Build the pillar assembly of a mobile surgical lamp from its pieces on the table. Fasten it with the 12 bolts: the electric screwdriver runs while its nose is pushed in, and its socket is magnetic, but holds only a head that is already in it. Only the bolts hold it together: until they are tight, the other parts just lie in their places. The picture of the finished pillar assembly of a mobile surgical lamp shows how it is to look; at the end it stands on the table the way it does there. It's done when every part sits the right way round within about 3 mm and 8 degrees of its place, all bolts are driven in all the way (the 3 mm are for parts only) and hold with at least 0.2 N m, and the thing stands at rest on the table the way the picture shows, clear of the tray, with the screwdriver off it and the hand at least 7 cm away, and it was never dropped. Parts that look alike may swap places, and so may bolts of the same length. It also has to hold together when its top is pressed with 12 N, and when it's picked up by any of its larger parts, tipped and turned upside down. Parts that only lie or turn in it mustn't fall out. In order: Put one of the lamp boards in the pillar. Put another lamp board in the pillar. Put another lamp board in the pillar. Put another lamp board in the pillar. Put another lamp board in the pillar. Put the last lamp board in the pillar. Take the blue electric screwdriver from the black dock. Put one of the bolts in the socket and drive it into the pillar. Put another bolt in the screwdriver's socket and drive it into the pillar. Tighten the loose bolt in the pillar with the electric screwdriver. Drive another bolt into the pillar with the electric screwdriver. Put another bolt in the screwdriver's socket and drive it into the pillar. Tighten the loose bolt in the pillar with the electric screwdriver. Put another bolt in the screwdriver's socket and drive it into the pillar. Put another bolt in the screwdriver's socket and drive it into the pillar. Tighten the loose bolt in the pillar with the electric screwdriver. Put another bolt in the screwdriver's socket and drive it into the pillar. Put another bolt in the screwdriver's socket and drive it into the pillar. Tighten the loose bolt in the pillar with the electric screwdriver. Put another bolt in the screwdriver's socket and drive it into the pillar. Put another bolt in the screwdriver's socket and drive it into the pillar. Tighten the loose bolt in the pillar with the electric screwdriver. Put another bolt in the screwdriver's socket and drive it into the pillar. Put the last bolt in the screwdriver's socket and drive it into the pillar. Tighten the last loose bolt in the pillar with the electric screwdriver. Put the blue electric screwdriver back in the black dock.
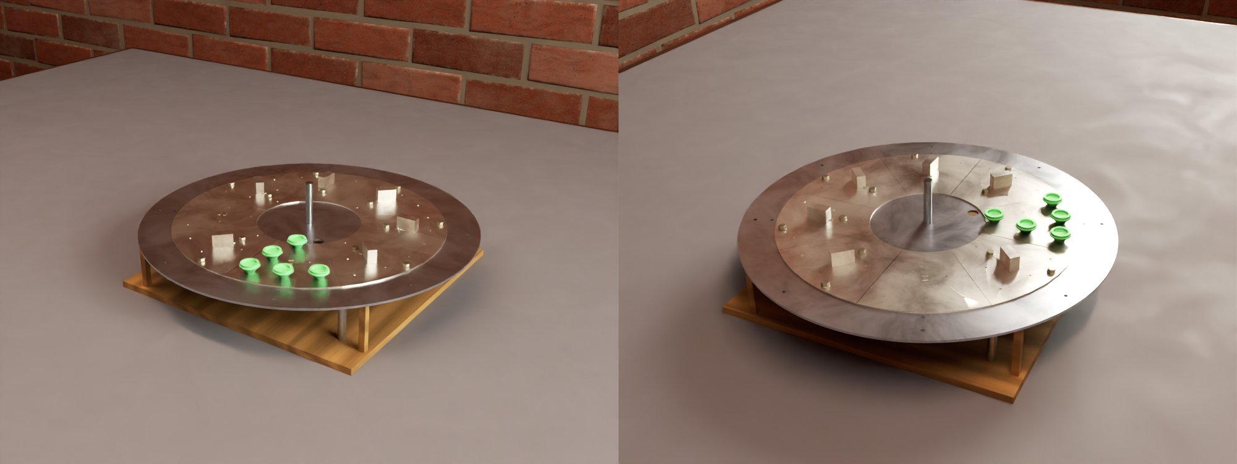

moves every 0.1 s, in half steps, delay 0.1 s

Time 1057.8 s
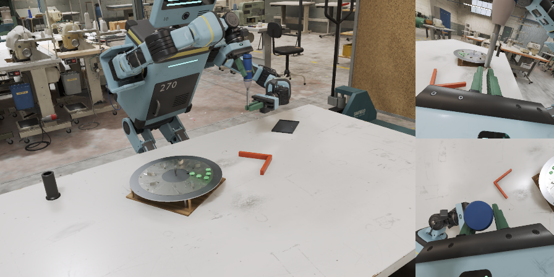C523 R536590607533587463426500433034e456553581 L534625607426500433433500574011e572624721

hold
hold
hold
hold
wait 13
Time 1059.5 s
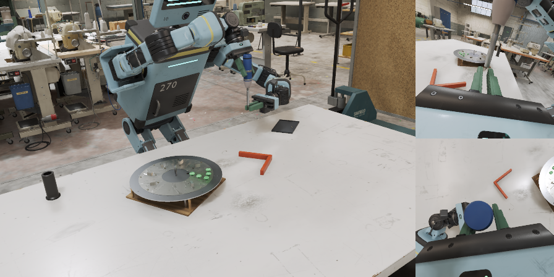C523 R536590607533587463426500433034e456553581 L534625607426500433433500574011e572624721

hold
hold
hold
hold
hold
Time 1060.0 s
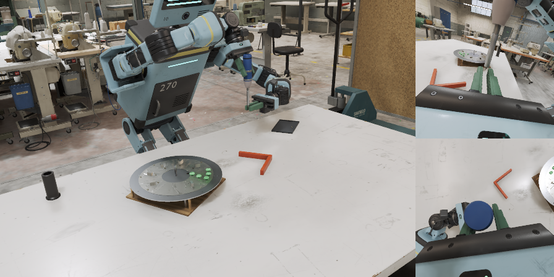C523 R536590607533587463426500433034e456553581 L534625607426500433433500574011e572624721

hold
hold
hold
hold
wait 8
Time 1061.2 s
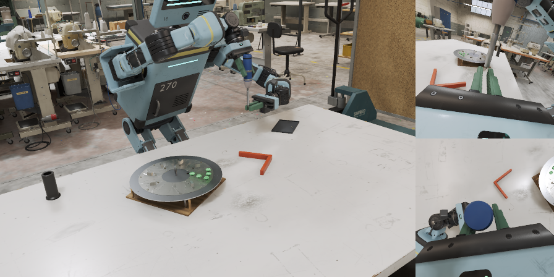C523 R536590607533587463426500433034e456553581 L534625607426500433433500574011e572624721

hold
hold
hold
hold
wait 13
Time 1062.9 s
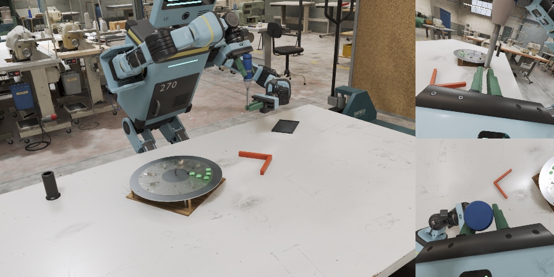C523 R536590607533587463426500433034e456553581 L534625607426500433433500574011e572624721

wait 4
L500500502
R500492500 L508502507
R498484498 L513506512503500495500
R494480491 L518520518513500483500
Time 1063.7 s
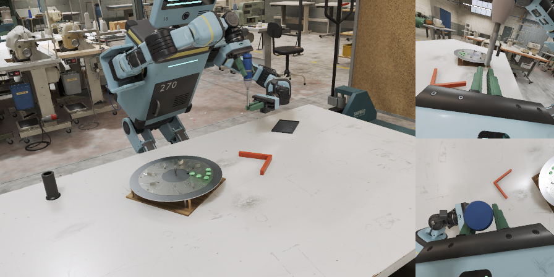C523 R536589606533587463426500433034e456553581 L536625608426501433433500574011e572624721

R489484480 L522536524526500470500
R480494457 L522546524540500456500
R469504435 L523550522548502447500
R460510419 L530548526548504438500e529400481
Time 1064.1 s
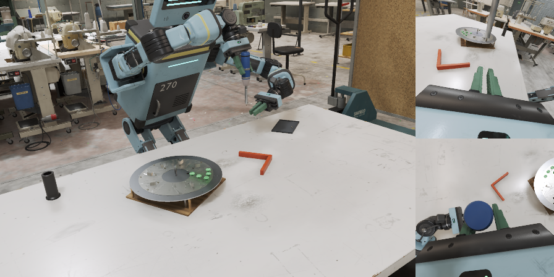C523 R533587600534587463426500433034e453552579 L540634613430534437433501575011e577613724

R457512415 L539544530543506435500
R456512413 L553534535530514432500
R459512415 L558528539518528431500
R460510412 L559520536506542435500
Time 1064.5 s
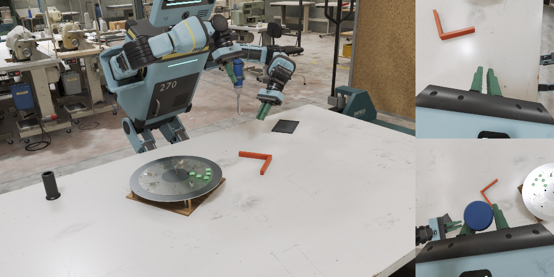C523 R524590581534587463426500433034e439557568 L550642619455578456442512581011e581595720

R462512412 L556516531497552441500
R462512412 L553514527495558448500e503478503
R462510410 L553510525494560452500
R461508408e445514483 L550508524496562454500
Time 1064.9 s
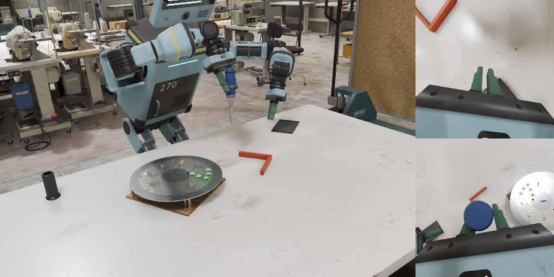C523 R515593562534587463426500433034e426562562 L562646626477592468487530595011e582589720

R462508410 L550506524500564455500
R459510409 L551504526502566454500
R458516411 L551506528505566458500
R458512413 L551502528509566459500
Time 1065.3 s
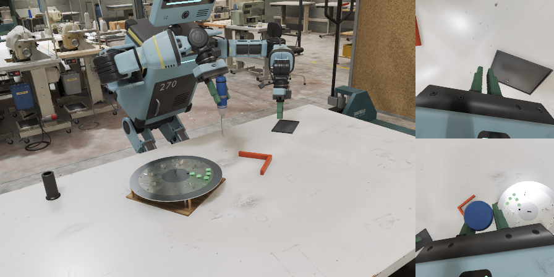C523 R507596541533587463426500433034e415566559 L573647631496597474543525587011e582586722

R461514414 L553502525514566460500
R460514412 L551506526516566462500
R460512411 L549514526519562465500
R460512411 L537526520516550472500
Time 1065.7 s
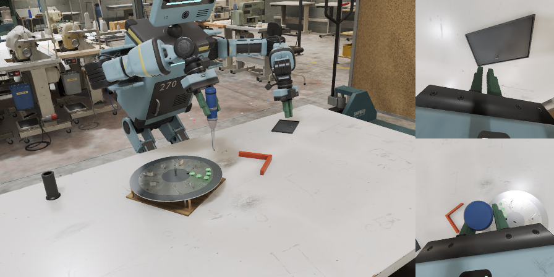C523 R498599522534587463426500433034e407570557 L585648637514597482583499556011e582584723

R460512412 L526538515512534481500
R465516424 L512542508506516490500
R470522437 L502538502e501508494
R479534460e492510500 L500528498500500500500
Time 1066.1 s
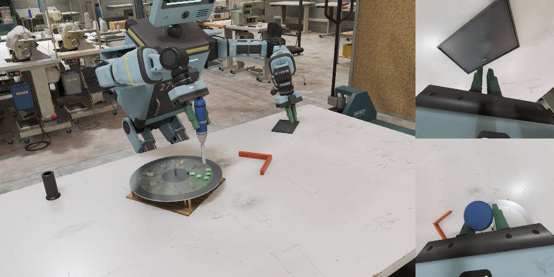C523 R490603504533587463426500433034e404573557 L589656640522596486592484536011e582586723

R487540478 L500516500e499504496
R494538491
R498544500 L498508502
R502520502
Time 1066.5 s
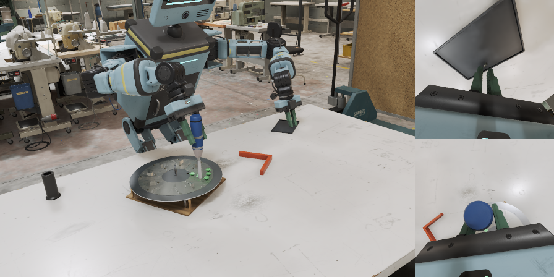C523 R487613499533587463426500433034e402577557 L589660640522597486592484536011e582587722

R498516502e498498500
Le500500502
Re500498500
Le501506504
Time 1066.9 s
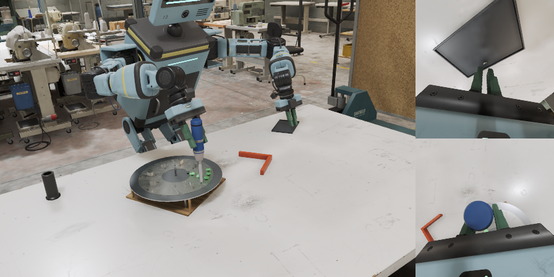C523 R487616499533587463426500433034e402578557 L589660639522597486592485536011e582586722

Re500490500
hold
hold
L498502502
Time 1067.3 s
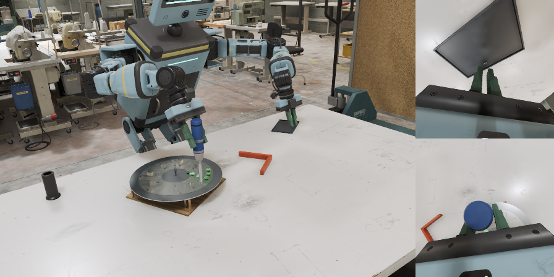C523 R488615499534586463426500433034e402577557 L589659639522596485592484536011e582586722

hold
hold
hold
hold
R500498500
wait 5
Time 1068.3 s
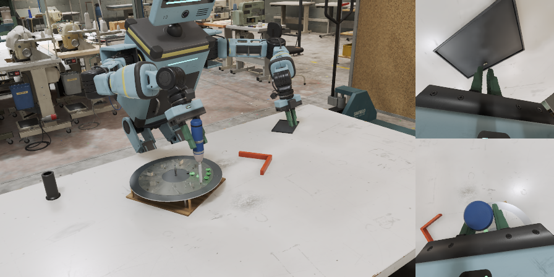C523 R487616499533587463426500433034e402577557 L589659639522596486592484536011e582586722

hold
hold
hold
hold
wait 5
